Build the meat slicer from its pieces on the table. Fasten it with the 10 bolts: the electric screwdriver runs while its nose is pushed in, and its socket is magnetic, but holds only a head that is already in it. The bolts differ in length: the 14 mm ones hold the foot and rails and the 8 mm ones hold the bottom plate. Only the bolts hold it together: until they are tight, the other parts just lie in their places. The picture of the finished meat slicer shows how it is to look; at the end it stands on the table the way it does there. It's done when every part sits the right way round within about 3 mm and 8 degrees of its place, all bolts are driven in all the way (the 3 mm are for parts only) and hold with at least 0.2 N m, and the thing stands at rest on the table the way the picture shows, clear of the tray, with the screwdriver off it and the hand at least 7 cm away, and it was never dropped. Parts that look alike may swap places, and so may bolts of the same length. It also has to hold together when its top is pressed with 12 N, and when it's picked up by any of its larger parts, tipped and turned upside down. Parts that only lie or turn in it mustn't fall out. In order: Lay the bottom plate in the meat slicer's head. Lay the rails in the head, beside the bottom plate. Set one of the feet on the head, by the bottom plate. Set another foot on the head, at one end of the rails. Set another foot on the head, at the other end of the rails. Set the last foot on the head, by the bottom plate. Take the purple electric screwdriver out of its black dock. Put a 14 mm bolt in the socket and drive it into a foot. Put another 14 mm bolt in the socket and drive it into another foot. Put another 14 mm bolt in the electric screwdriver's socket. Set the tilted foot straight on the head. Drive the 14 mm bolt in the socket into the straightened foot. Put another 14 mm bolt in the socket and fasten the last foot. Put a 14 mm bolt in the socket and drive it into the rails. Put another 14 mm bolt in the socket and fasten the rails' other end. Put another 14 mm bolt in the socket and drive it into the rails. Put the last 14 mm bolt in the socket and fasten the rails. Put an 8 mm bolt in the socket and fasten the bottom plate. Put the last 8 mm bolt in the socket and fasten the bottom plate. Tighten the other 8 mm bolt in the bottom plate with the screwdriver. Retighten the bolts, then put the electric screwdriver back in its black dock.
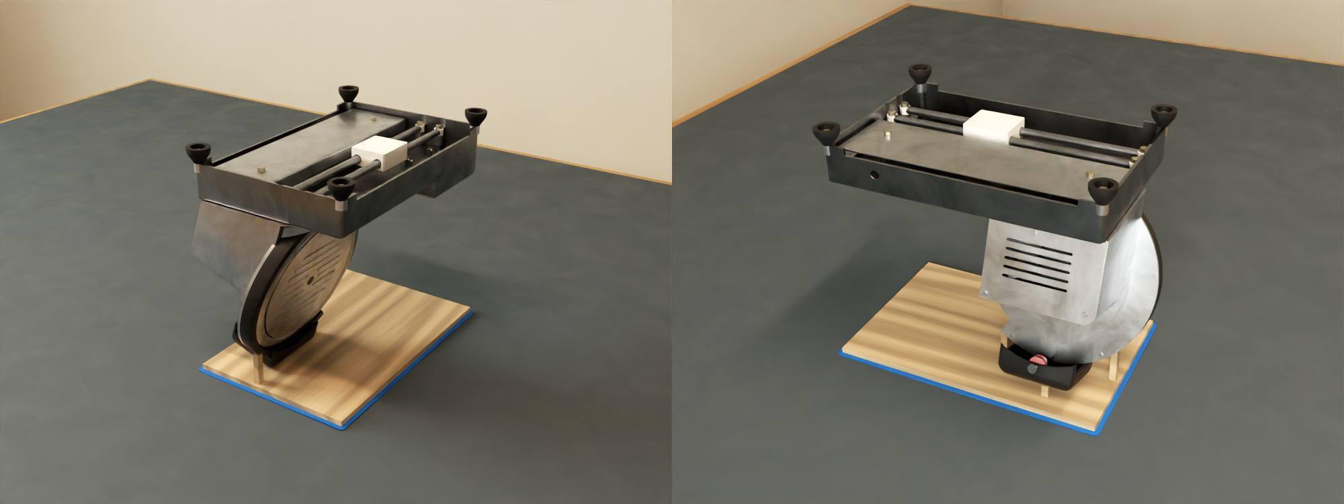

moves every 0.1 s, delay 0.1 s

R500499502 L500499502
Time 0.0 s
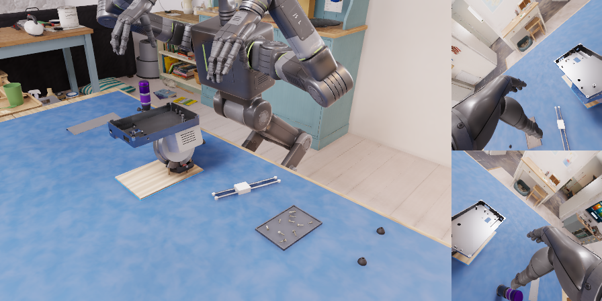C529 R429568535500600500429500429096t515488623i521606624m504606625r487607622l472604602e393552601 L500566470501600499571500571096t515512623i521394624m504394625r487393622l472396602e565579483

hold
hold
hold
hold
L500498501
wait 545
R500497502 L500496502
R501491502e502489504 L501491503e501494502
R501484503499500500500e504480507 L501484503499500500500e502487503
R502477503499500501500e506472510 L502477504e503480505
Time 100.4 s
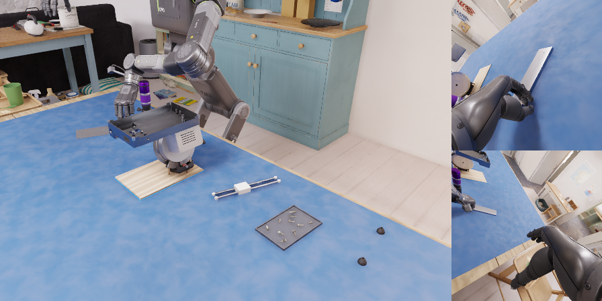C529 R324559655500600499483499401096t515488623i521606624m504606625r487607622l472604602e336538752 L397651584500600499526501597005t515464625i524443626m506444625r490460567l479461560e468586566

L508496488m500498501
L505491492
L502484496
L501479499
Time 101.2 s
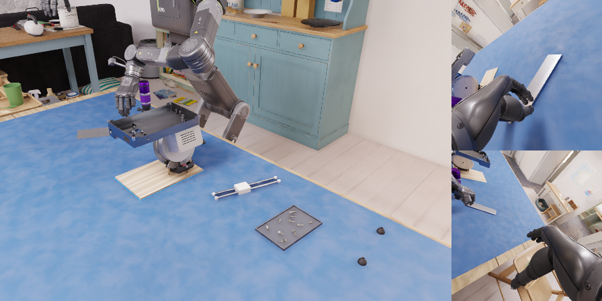C529 R324559655500600499483499401096t515488623i521606624m504606625r487607622l472604602e336538752 L400640580500600499526501597006t515464625i524443626m507442626r490460567l479461560e473581561

hold
hold
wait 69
Rm500499500
Ri498500500m500485500r500492501l500498501
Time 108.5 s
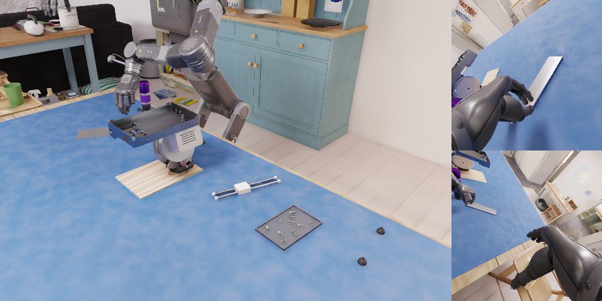C529 R324559655500600499483499401096t515488623i521606624m504606625r487607622l472604602e336538752 L400639580500600499526501597006t515464625i524443626m507442626r490460567l479461560e473580561

Ri496500500m500453485r500462496l502480507
Ri495500500m501445465r502437471l505449498
Rm502458453r502447450l507438471
Ri498500500m502482464r502474452l505459452
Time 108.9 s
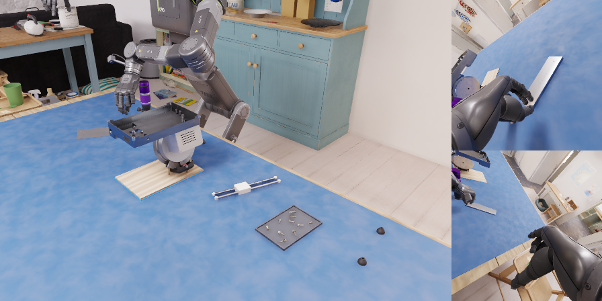C529 R324559655500600499483499401076t515488623i517605624m505553601r488553606l475566607e336538752 L400639580500600499526501597006t515464625i524443626m507442626r490460567l479461560e473580561

Rm501495483r501495473l502486462
Rm501499495l500500485
Rl501500498
Rm500500499r500500498l501500498
hold
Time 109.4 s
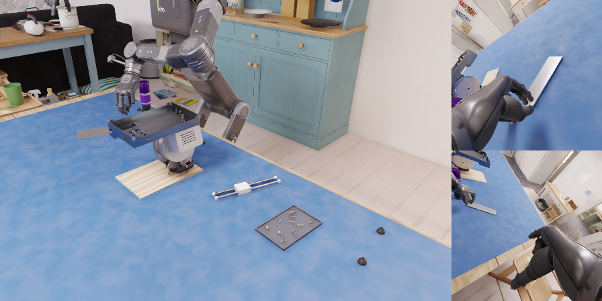C529 R324559655500600499483499401072t515488623i515606624m506544574r490540567l479538562e336538752 L400639580500600499526501597006t515464625i524443626m507442626r490460567l479461560e473580561

Rr500501499
Rl500500499
hold
Rl500501499
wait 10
R501500498t500504501i500496501 L500499500501500500500t500503500i500496500m500497500
R502504493499499500500t500510501i500491501 L499499500502502501500t500509500i500491500m500491500
R503509485498497499500t500511501i500489501 L497500500505504503500t500514500i500486500m500486500e505494496
R505515476497495498500t500511500i500487497 L495500499508506504500t500517500i500483500m500483500
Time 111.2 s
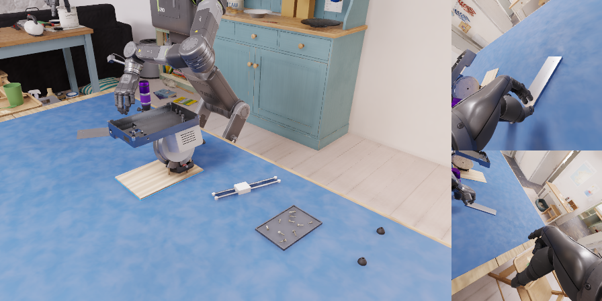C529 R324560654500600498483498401065t515492624i516601625m506543574r490540566l479539560e336539751 L399639580500600500527500596012t515467625i524439626m507439626r490460567l479461560e473580560

R506521467496493498500t500510495i500486489 L492500499511508505500t500518500i500482500m500483500
R508527460495492497500t500512488i501486483 L490500498514510505500t500518500i500482500m500483500
R509531455494491496500t501512483i501489486 L490501497516511504500t500516500i500485500m500486500
R509533454493491496500t501510487i501490493 L490500495517509501500i500491499
